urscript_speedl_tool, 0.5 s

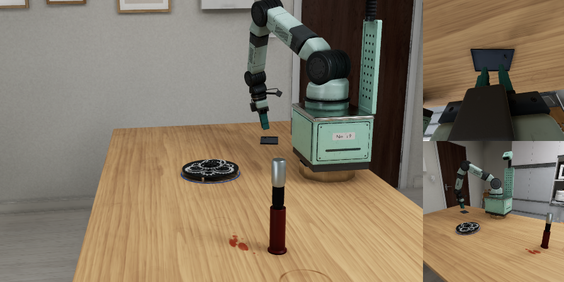R 230 523 2182, 21 98 1, -8 1 100, 24. Camera 594, 0 26 97, 100 2 0

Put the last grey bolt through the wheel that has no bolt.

speedl(in_tool([-0.027, 0.062, 0.076, -0.06, -0.01, -0.28]), a=5)
rq_move(190)
